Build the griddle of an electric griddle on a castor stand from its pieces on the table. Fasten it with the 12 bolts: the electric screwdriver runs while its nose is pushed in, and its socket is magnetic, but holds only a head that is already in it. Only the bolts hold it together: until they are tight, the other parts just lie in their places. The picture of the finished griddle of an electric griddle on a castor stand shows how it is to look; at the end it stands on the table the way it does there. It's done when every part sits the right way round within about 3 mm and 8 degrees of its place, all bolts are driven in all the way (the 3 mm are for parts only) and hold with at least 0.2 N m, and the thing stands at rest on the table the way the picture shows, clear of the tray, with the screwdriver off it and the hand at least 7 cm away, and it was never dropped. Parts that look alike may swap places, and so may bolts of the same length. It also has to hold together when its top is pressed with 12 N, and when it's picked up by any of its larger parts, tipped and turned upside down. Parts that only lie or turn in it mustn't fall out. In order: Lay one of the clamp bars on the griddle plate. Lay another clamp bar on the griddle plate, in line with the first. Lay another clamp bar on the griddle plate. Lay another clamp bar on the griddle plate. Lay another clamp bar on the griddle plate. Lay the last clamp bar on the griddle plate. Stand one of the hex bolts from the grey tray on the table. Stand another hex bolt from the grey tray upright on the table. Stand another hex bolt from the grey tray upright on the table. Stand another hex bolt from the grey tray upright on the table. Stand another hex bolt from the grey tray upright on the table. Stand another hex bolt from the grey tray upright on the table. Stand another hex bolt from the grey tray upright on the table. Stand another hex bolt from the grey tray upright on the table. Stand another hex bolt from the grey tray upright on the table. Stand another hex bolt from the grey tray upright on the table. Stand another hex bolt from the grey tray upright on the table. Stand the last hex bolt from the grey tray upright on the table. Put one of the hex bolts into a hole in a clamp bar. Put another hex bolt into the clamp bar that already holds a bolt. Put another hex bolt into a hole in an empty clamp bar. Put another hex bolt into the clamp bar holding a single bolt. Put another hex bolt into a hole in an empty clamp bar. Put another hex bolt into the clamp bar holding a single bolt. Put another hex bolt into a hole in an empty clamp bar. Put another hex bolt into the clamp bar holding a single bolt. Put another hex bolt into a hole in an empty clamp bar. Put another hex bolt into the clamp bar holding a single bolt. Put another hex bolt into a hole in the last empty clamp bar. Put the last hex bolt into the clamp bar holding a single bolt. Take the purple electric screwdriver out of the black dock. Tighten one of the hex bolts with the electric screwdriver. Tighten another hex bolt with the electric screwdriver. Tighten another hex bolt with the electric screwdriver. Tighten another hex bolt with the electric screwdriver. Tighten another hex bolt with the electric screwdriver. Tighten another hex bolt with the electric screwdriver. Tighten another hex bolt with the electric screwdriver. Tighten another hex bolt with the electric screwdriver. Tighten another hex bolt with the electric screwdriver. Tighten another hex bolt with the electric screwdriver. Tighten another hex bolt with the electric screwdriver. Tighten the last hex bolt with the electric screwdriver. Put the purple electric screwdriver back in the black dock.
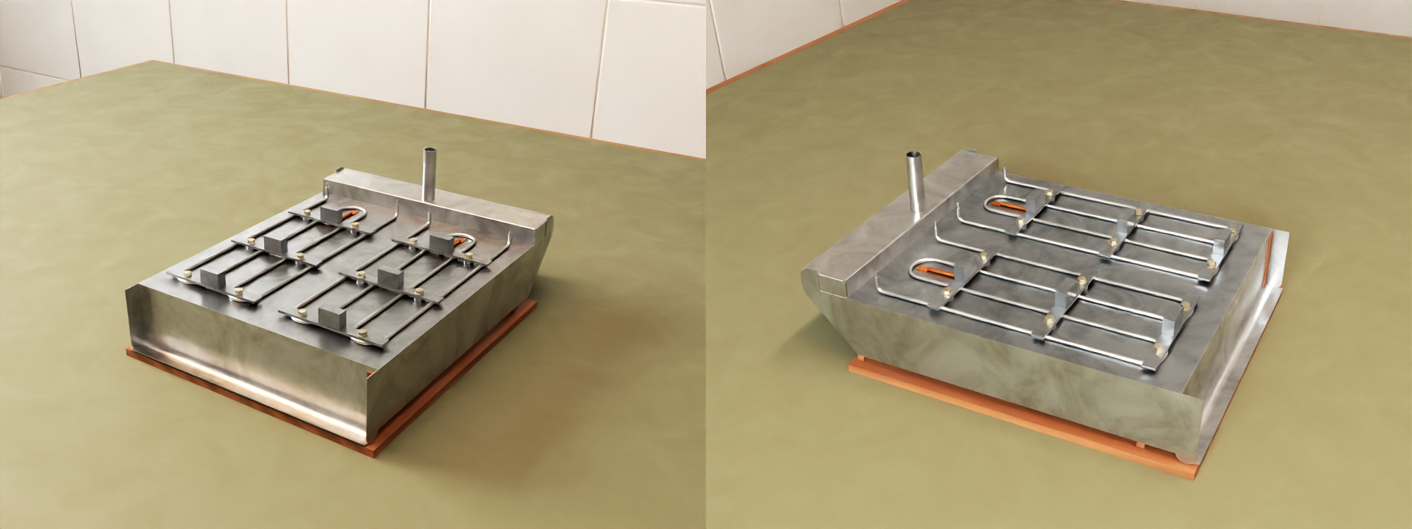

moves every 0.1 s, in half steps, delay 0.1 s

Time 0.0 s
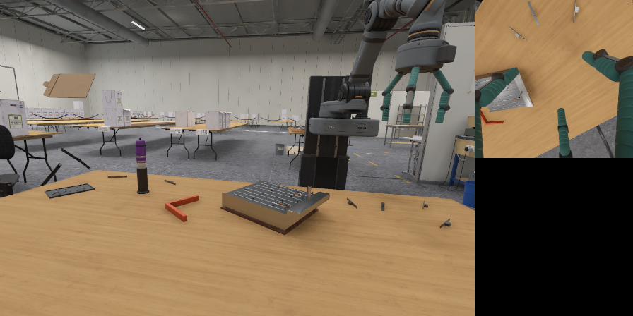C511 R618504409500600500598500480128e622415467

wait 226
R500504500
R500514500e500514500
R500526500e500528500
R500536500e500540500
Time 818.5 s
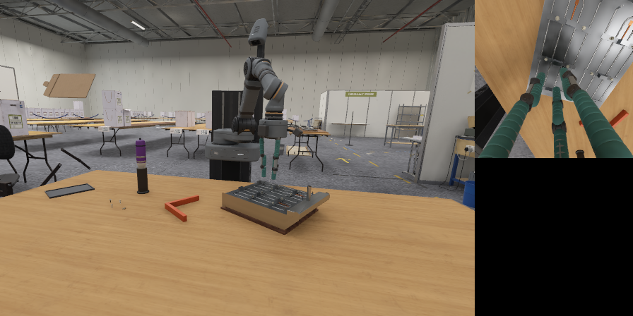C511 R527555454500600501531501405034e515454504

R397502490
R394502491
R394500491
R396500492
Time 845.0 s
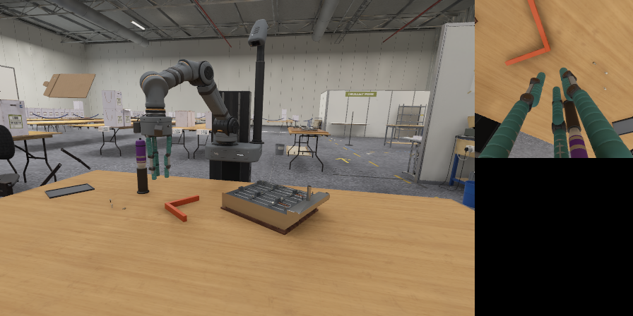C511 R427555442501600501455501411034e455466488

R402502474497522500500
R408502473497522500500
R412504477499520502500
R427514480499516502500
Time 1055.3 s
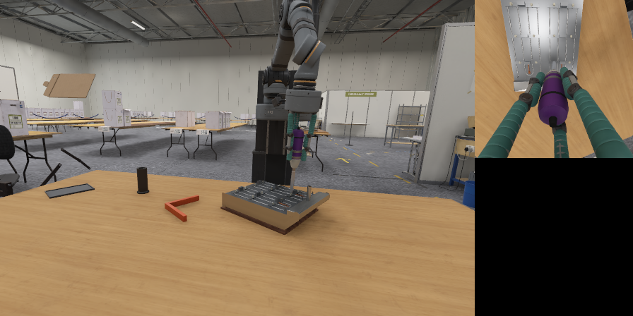C511 R547532429498599512498488599036e546417462

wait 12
R501498498
R502498497502500501500
hold
hold
hold
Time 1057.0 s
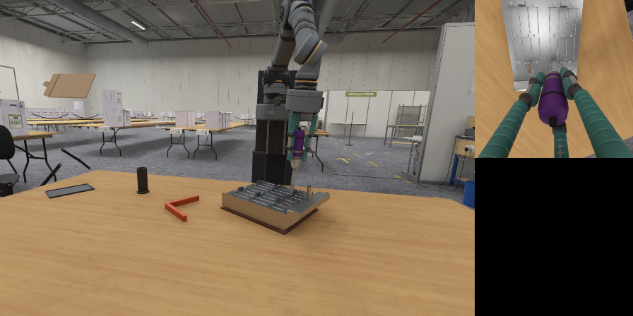C511 R548532428498599513498487599036e546418461

hold
hold
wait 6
R502504501e495508504
R502508501
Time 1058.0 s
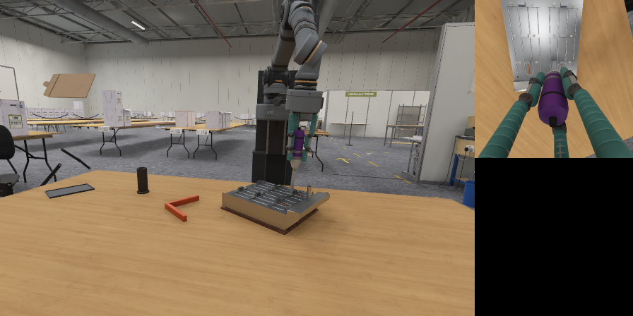C511 R548533428497599513498487599036e546418461

R499508502
R500506500
R500498500
hold
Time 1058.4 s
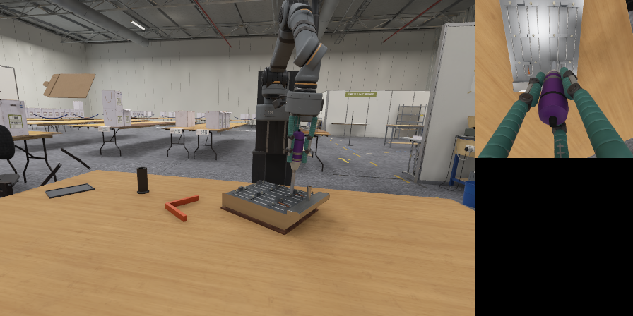C511 R548533428497599513498487599036e546419461

hold
hold
hold
hold
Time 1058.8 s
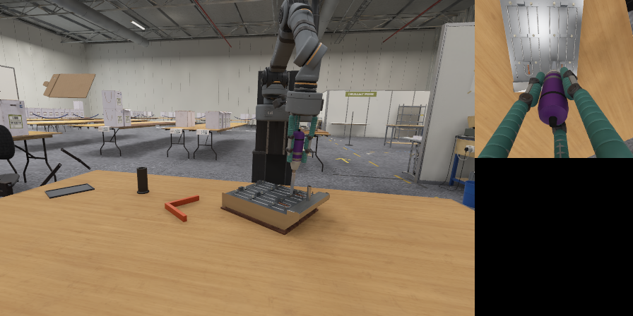C511 R548533428498599513498487599036e546419461

hold
hold
hold
hold
R502498501
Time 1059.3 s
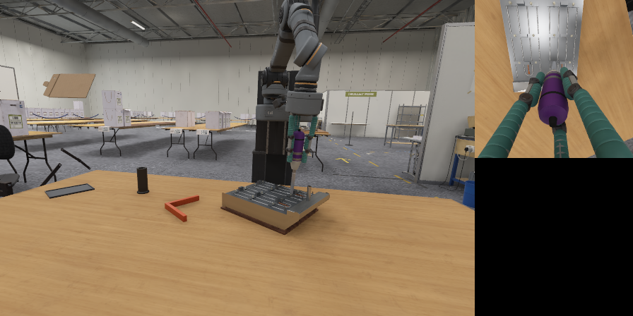C511 R548533428498599513498487599036e546419461

R501498506497500500500
R500498507493500500500
R498500513491500498500
R498500516491500498500
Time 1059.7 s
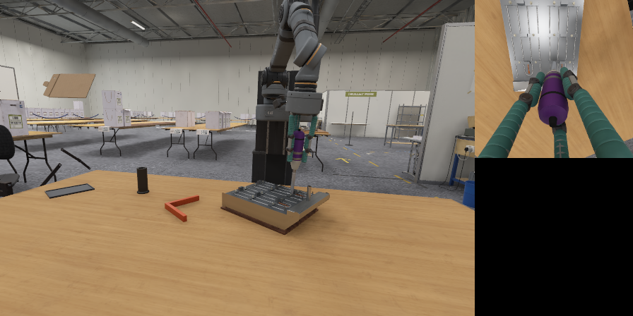C511 R548533429498600509498491600036e545416464

R498500516490500500500
R499500514490500500500
R499500512494500498500
R498500506498500499500
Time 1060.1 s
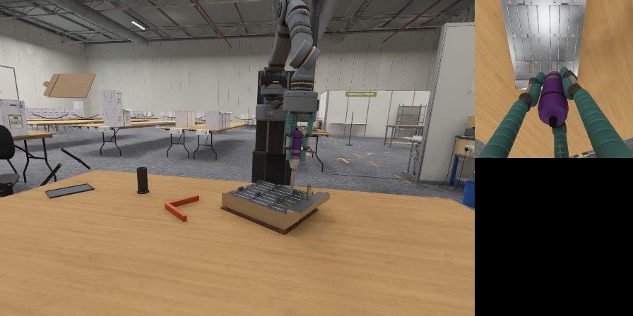C511 R547533433498600500498500600036e544412468

R500500503500500500500
hold
hold
hold
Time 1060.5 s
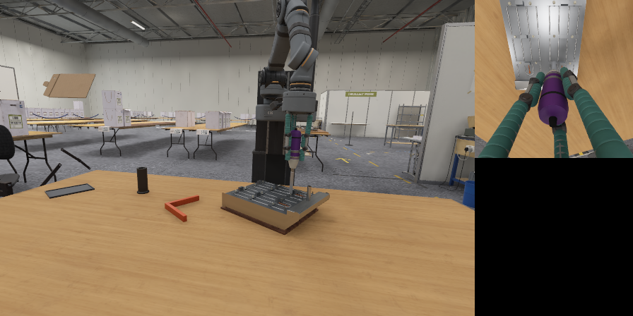C511 R547533433498600500498500600036e544412468

hold
hold
hold
hold
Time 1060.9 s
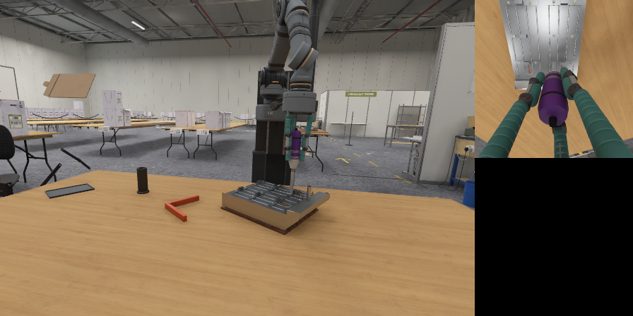C511 R547533433498600500498500600036e544412468

hold
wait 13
R498498499
R496498499500500497500
R496500499
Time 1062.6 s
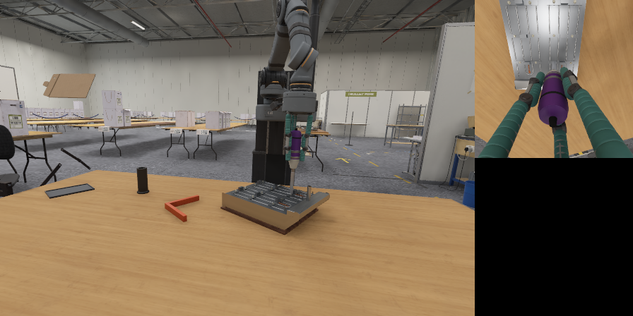C511 R547534433499600500498500600036e544412468

hold
R498500499
hold
hold
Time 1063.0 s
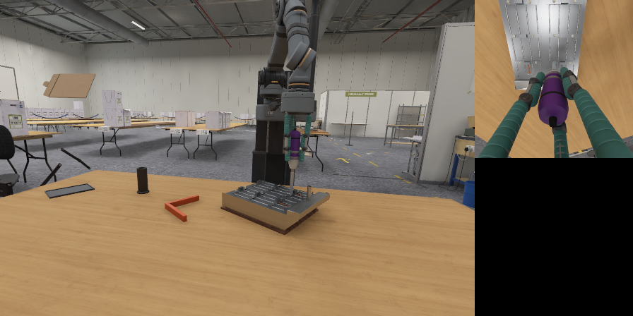C511 R547534433500600500498500600036e543412468

R499500502
hold
hold
R500500500
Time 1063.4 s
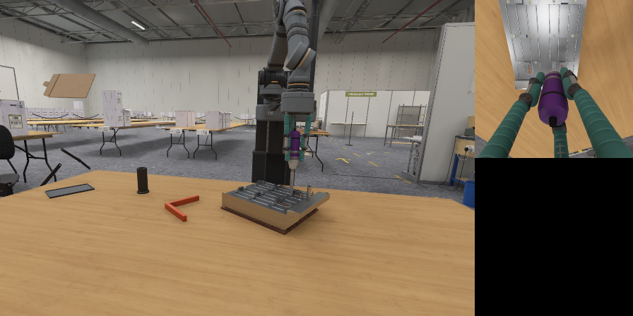C511 R547534433500600499498501600036e543412468

hold
hold
hold
hold
